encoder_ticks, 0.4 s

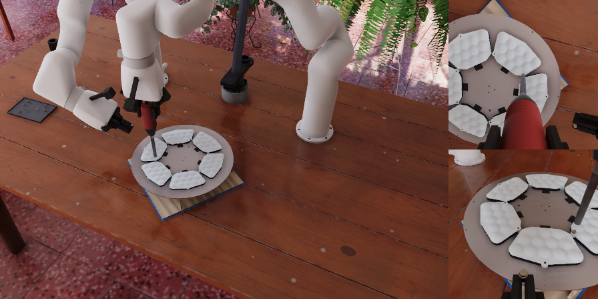R joints 15 15 -21 132 61 80 31, 427 -175 121, -23 84 -49, 97 26 0, 2. L joints 98 36 -76 89 35 83 34, 470 -39 270, 0 0 -100, 25 -97 0, 36. Camera 1195 552 1015, -64 -32 -70, -44 90 0
2223,2218,1807,3549,2740,2958,2396,2,3158,2452,1184,3065,2445,2989,2433,36

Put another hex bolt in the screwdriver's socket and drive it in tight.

2223,2218,1806,3548,2739,2958,2397,0,3156,2451,1184,3057,2443,2996,2435,0
